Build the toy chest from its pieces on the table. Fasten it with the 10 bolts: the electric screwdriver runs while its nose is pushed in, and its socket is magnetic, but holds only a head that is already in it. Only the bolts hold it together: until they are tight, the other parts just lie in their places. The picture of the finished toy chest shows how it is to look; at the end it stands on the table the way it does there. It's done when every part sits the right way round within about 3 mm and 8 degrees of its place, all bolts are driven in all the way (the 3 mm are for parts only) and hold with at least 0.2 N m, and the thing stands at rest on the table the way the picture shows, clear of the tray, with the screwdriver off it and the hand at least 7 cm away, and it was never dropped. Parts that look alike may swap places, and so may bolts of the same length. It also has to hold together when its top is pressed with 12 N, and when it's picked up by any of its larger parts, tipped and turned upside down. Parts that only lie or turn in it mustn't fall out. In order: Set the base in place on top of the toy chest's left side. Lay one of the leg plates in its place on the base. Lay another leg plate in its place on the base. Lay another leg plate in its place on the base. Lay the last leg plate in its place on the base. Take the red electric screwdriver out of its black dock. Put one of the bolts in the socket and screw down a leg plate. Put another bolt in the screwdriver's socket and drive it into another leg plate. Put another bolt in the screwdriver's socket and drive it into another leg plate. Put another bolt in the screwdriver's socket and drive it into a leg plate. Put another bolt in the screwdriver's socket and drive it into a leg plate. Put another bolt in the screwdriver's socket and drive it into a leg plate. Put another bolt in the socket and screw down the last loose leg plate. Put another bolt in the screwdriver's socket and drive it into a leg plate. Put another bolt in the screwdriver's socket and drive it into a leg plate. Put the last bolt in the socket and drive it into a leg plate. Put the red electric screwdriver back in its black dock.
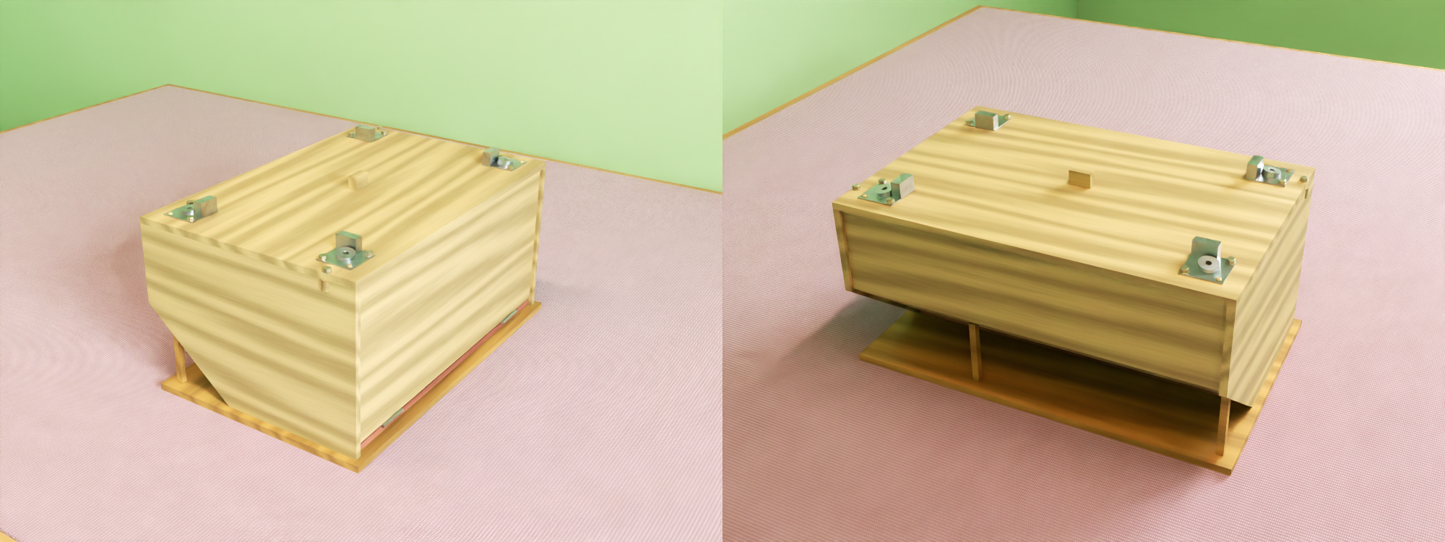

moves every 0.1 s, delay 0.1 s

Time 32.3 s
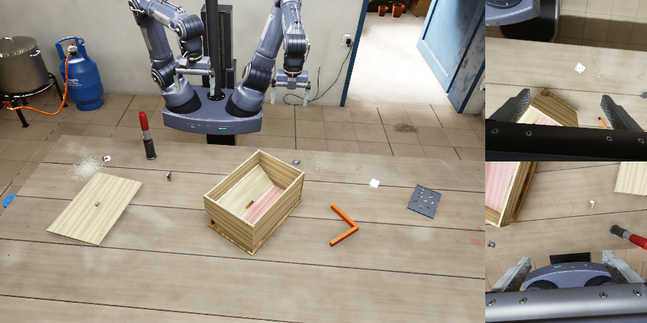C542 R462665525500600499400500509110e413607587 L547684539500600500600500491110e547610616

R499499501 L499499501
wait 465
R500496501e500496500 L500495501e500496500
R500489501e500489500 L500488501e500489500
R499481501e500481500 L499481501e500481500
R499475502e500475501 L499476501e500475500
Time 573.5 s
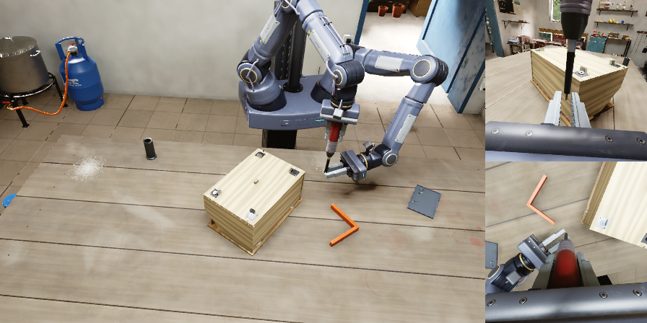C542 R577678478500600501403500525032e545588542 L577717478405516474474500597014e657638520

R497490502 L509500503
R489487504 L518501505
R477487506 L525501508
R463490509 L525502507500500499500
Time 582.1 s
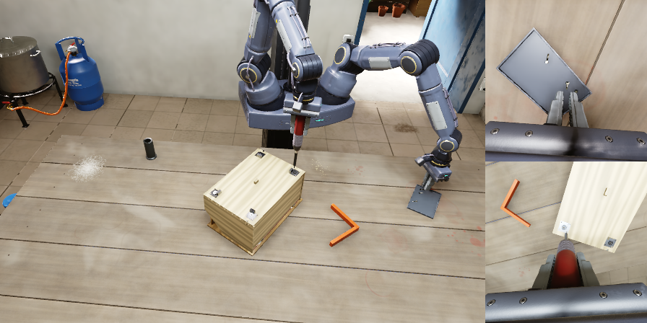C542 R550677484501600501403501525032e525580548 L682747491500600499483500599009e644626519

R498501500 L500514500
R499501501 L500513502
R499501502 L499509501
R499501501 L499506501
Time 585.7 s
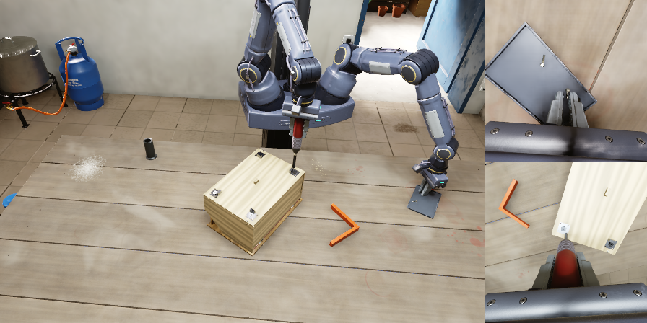C542 R549679484501600501403501525032e527581548 L682755491500600500484500599009e646632516

R500502501
hold
R499501501 L499496501
R499501501 L499490502
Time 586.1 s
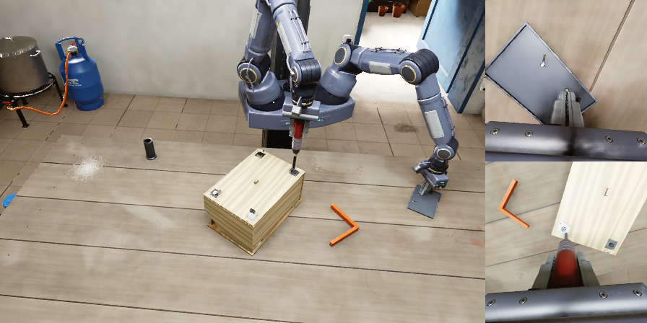C542 R549680484501600501403501525032e527581547 L683755491500600500483500599002e646632516

L494483500500500501500
L487478499499500504500
R499502501 L473478497497499509500e498481508
L458481496496499515500
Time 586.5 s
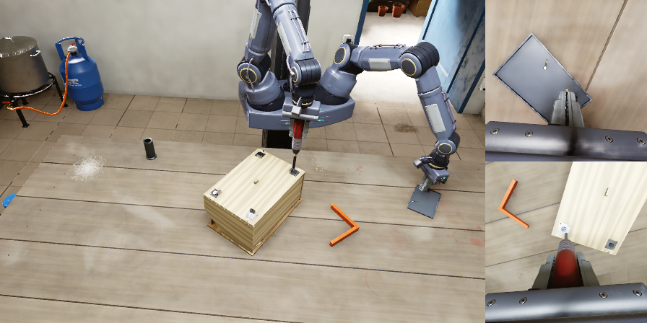C542 R549680484501600501403501525032e527581547 L679748490496600499483500599002e644627518

L447484494496499519500
L444485494495498520500
L445486494495498520500
R499502501 L446485495495499521500
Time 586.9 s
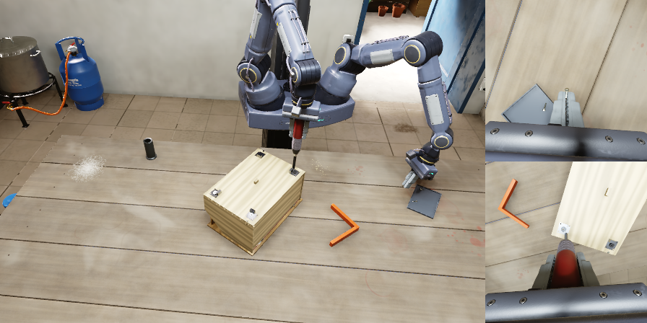C542 R549680484501600501403501526032e527581547 L657742488471595492481502598002e646620523

L446484495495499521500
L446483494495499520500
R499502502 L445484495496499520500
L446484495496499521500
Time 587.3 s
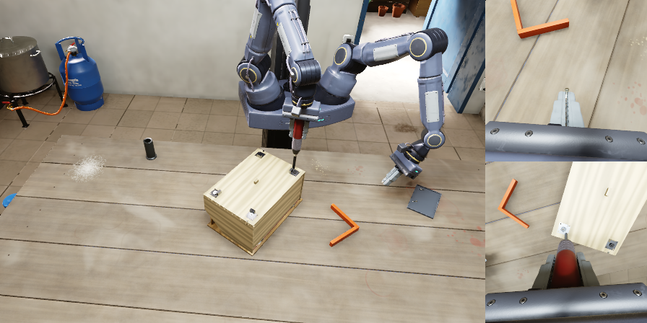C542 R549680484501600501403501526032e527581547 L635736485445582485479503598002e651618527

R499502501 L447484495495499521500
L446483495495499521500e509512498
R500502501 L447483495496499520500
L446482495496499520500
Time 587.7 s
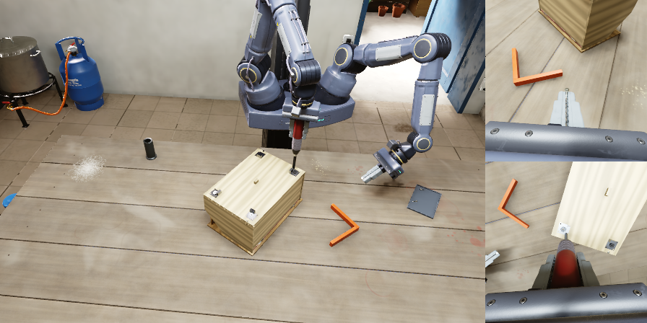C542 R549680484501600501403501526032e527581547 L613729482424561480476502597002e656621528

R499503502 L447482495496499521500
L450483496496499520500
L450483496496499520500
R500502501 L453484496496499518500
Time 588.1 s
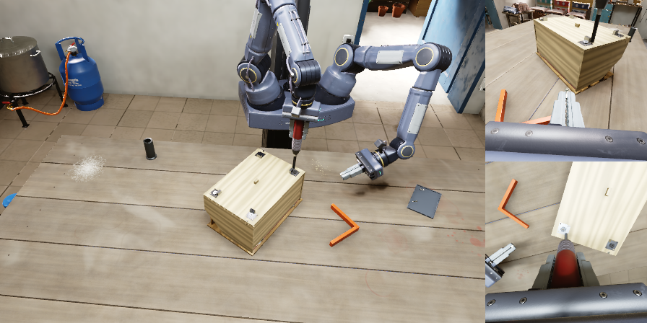C542 R549681484501600500403501525032e527581547 L590722480410536476475501597002e659629525

R500503501 L464487497497499514500
L476491498498500510500
L487495499499500506500
hold
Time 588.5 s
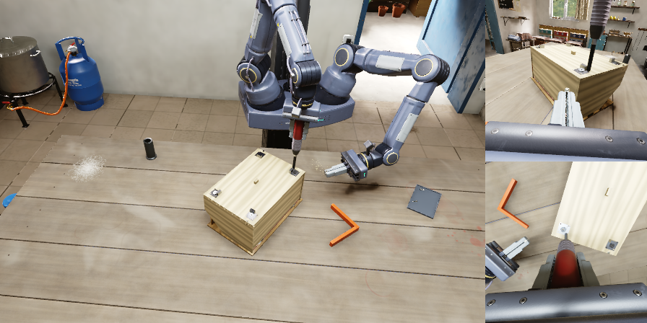C542 R549681484501600501403500525032e528581547 L577717478405517475474499597002e659638522

L499499501
R499503501
hold
hold
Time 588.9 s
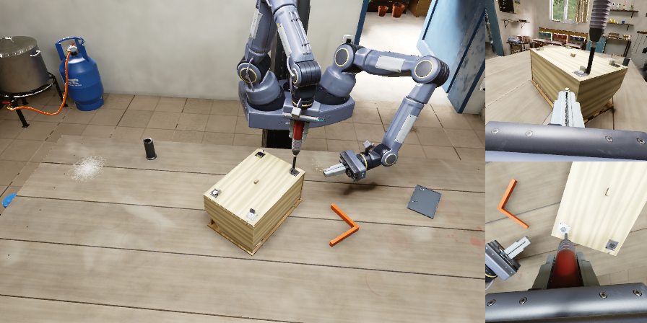C542 R549681484501600501403501525032e528581547 L576717478405516474474499597002e659640521

hold
hold
R499503502
hold
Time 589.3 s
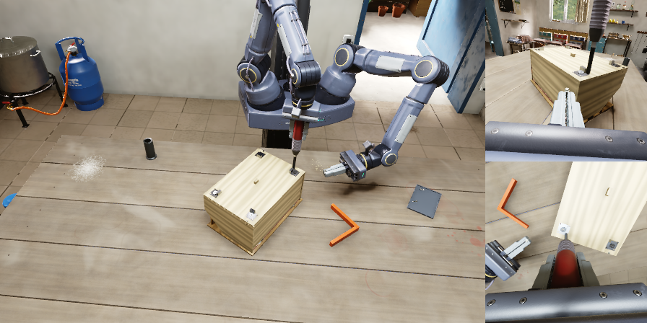C542 R549681484501600501403501525032e528581547 L576717478405516474474499597002e659640521

hold
R500503501
hold
hold
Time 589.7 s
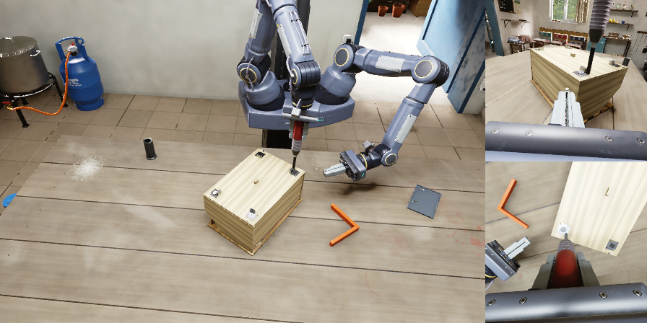C542 R549681484501600501403501525032e528581547 L576717478405516474474499597002e659640521

R499503501
hold
hold
hold
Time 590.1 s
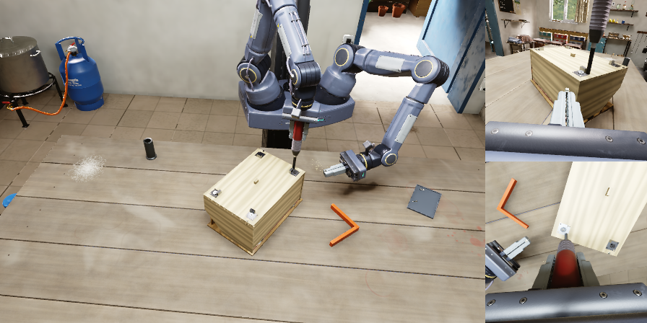C542 R549682484501600501403501525032e528581546 L576717478405516474474499597002e659640521

R499503502
hold
hold
R500503501
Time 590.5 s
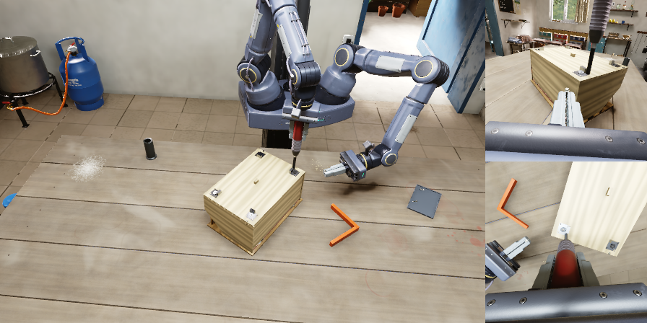C542 R549682484501600500403501525031e528581546 L577717478405516474474499597002e659640521

hold
hold
hold
hold
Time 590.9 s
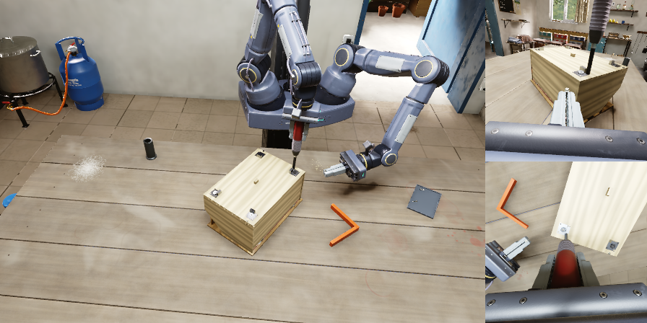C542 R550682484501600501403500525032e528581546 L576717478405516474474499597002e659640521

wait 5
R499500501
R499496501
R501489501
R505482500
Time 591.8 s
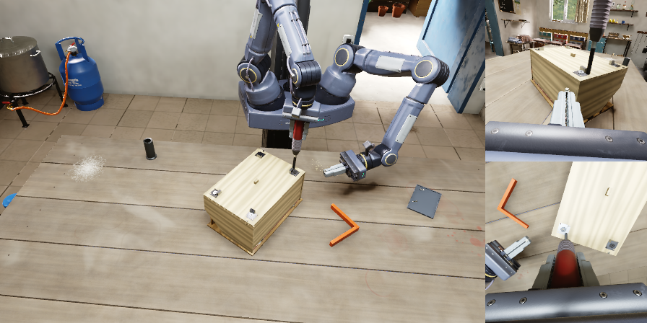C542 R549681484501600501403500525032e528581547 L577717478405516474474499597002e659640521

R515476499
R527477496
R537481494
R541483492499500501500
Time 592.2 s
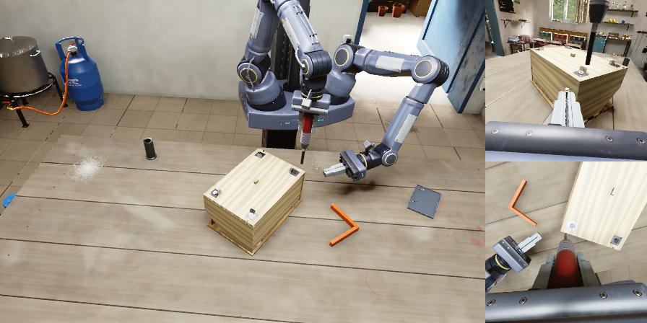C542 R558672482501600501403501526032e529581548 L576717478405516474474499597002e659639521

R542484492
R538486492
R528492494
R514500497
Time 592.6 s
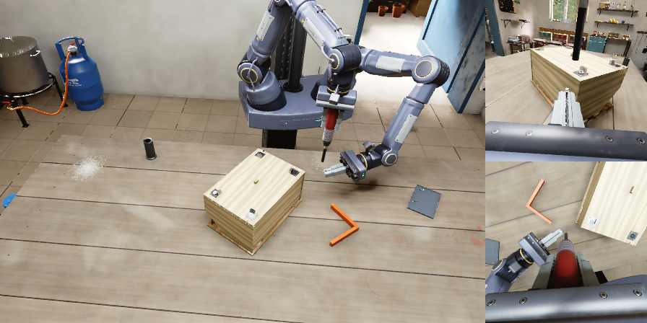C542 R575666479500600500403500526032e539584546 L577717478405516474474499597002e659639521

R504504500 L499499501
R499503501
hold
hold
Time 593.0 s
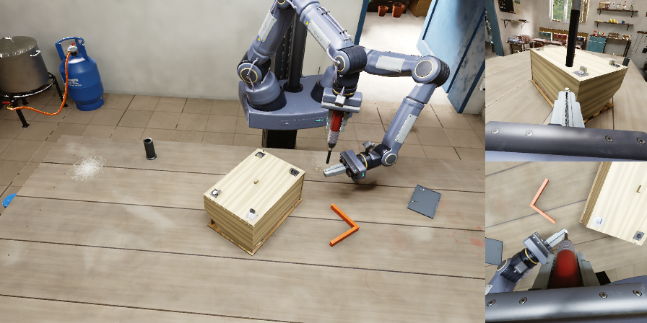C542 R577668478500600500403500526032e542585544 L577717478405516474474499597002e659639521

hold
R499498501
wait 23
R499499501
R499503501
R499507501
R500513502
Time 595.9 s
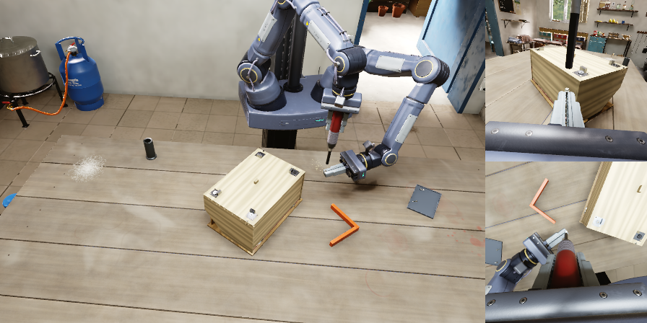C542 R577669478500600500403500526032e542585544 L577717478405516474474499597002e659639521

R500515502e508505497
R499512502
R499507502
R499503501
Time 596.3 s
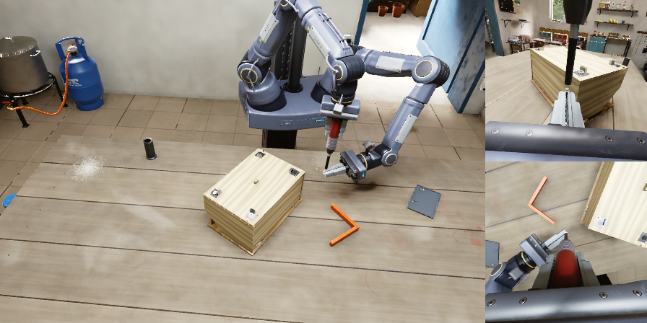C542 R577675478500600500403500526032e544587544 L577717478405516474474499597002e659639521

R498502501 L499499501
R499501501
hold
hold
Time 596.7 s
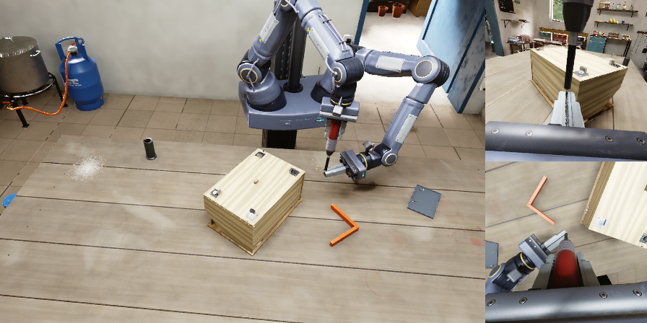C542 R577676478500600500403500525032e544587543 L577717478405516474474499597002e659639521

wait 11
R499499501
R498500501
R498502501
R499503501
R499504501
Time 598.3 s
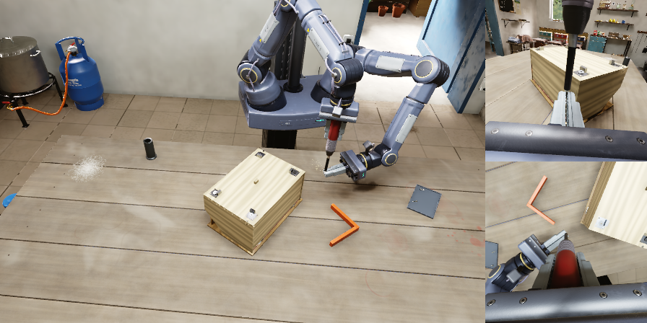C542 R577677478500600500403501525032e544587543 L577717478405517474474499597002e659639521

R499505502
R499505502
R499505502
R499505501
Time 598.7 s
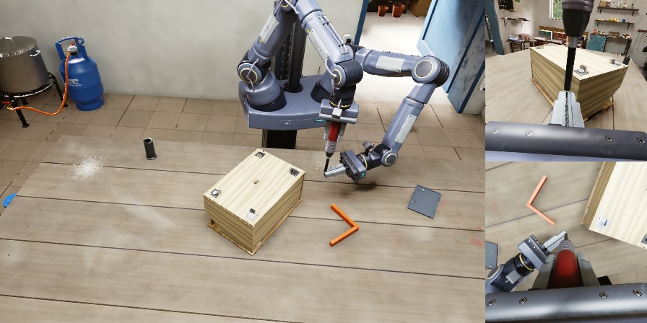C542 R577678478500600500403500525032e545587543 L577718478405517474474499597002e659639521

hold
hold
hold
R499500502
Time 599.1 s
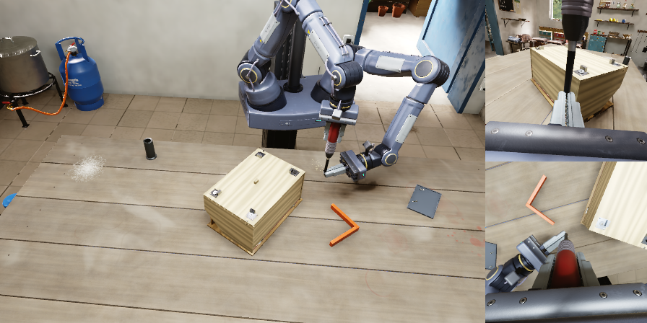C542 R577679478500600500403500525032e545588542 L577718478405517474474499597002e659639521

R499499502
R500498502
R500497502
hold
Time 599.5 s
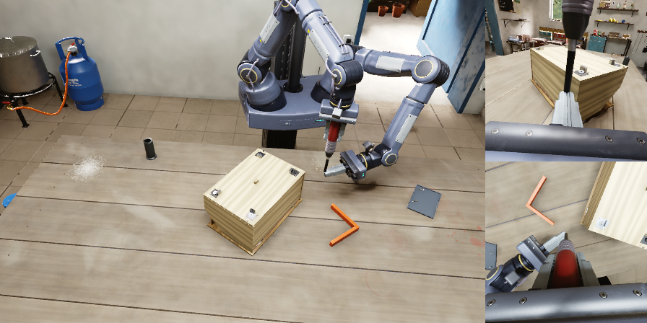C542 R577678478500600500403500526032e545587543 L577717478405517474474499597000e659639521

hold
hold
hold
hold
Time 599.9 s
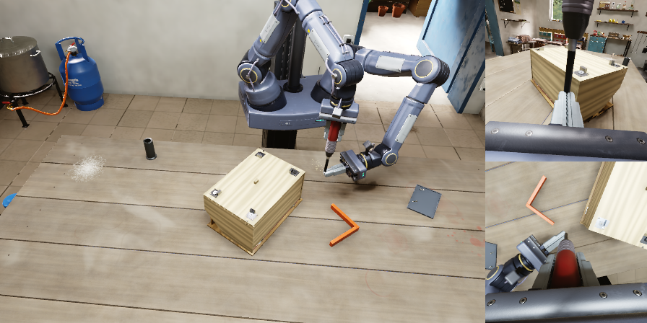C542 R577678478500600500403500526032e545587543 L577717478405516474474499597001e659639522

hold
hold
hold
hold
hold
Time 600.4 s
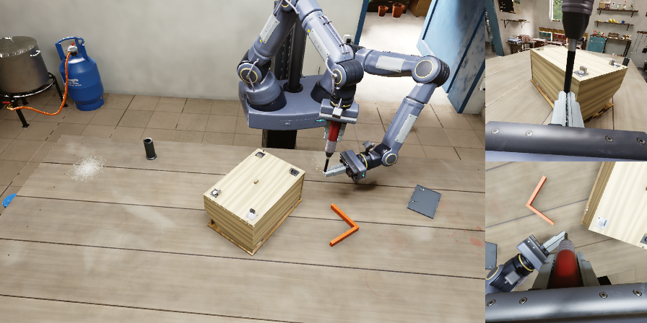C542 R577678478500600500403500526032e545587543 L577717478405516474474499597001e659639522

hold
hold
hold
hold
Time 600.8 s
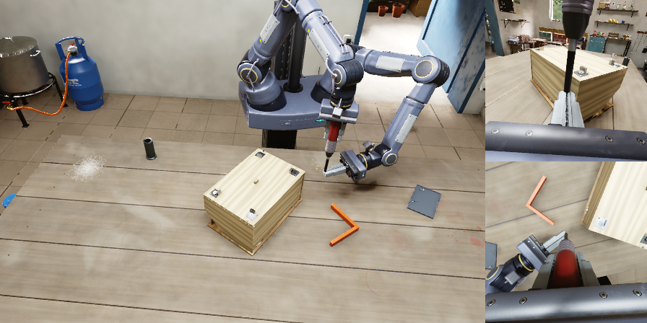C542 R577678479500600500403500526032e545587543 L577717478405516474474499597001e659639521

hold
hold
hold
hold
hold
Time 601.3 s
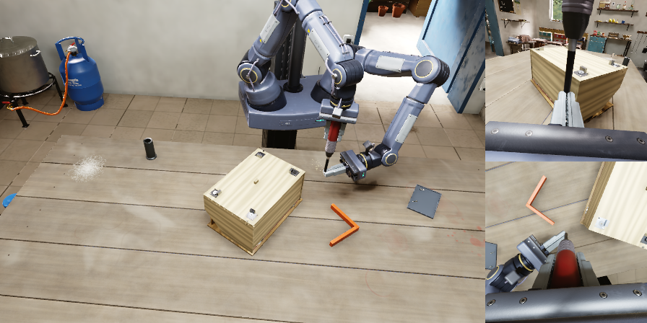C542 R577678478500600500403500526032e545587543 L577717478405516474474499597001e659639522

hold
hold
hold
hold
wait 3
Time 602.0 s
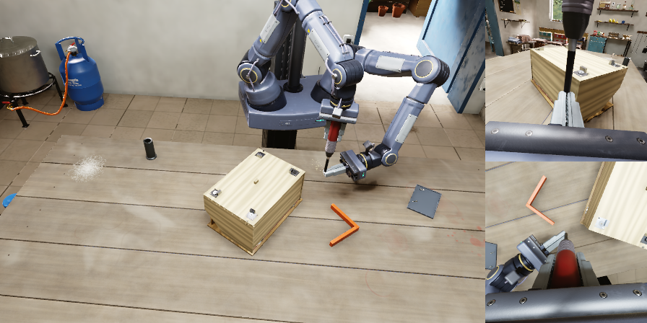C542 R577678478500600500403500526032e545587543 L577717478405516474474499597001e659639522

hold
hold
hold
hold
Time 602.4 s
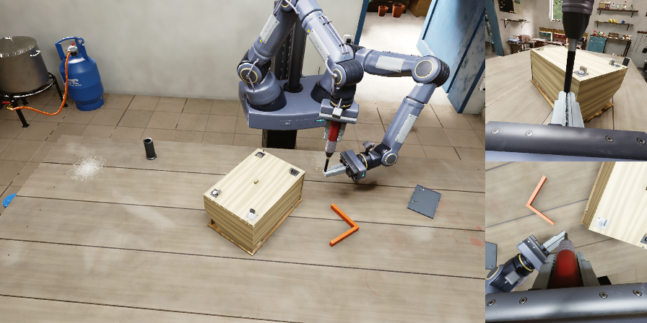C542 R577678478500600500403500526032e545587543 L577717478405516474474499597001e659639521

hold
hold
hold
hold
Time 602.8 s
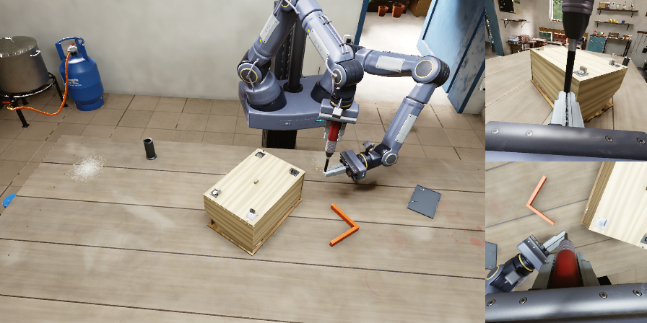C542 R577678479500600500403500525032e545587543 L577717478405516474474499597001e659639521

hold
hold
hold
hold
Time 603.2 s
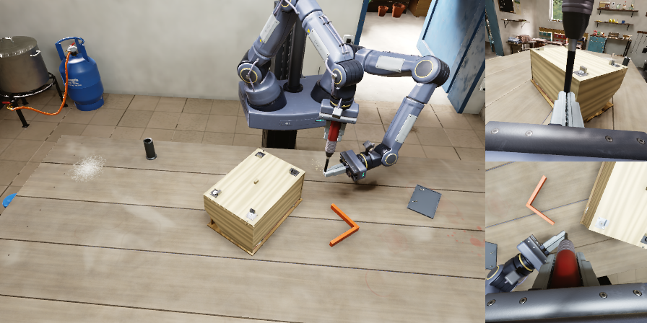C542 R577678479500600500403500526032e545587543 L577717478405516474474499597001e659639521

hold
hold
hold
hold
hold
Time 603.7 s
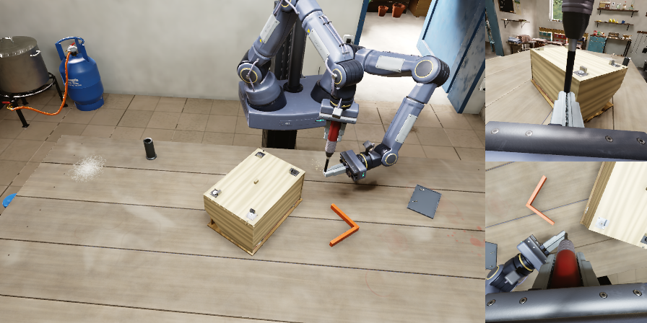C542 R577678479500600500403500526032e545587543 L577717478405516474474499597001e659639521

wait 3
L499499501500500500515
L499499501500500500513
hold
L499500501
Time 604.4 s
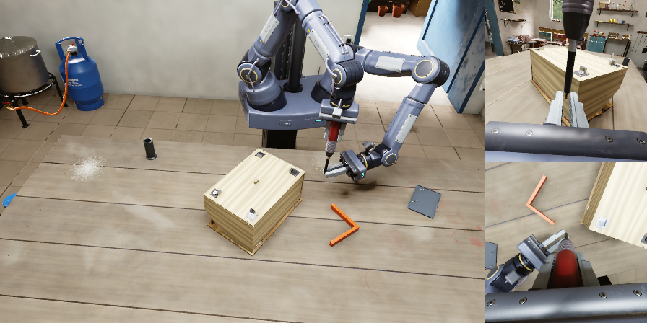C542 R577678479500600500403500525032e545587543 L577717478405516474474499597016e659639521

R499498500
R499494501 L504500502
R497489501 L510501503
R487486500 L520502506
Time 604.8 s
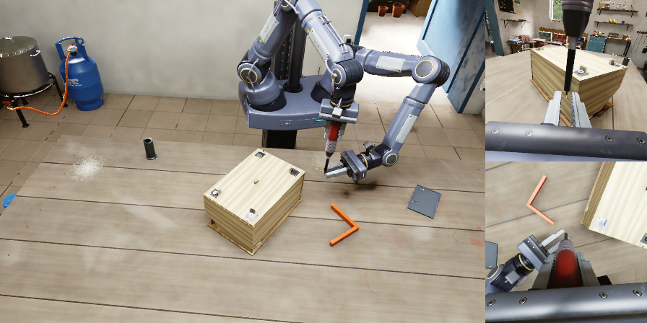C542 R577677479500600500403500526032e545587543 L578717478405516474474499597014e660639522

R474488498 L526502508
R460491497 L525503507500500497500
R453494497 L518504504500500493500
R455496497 L522508504501500486500
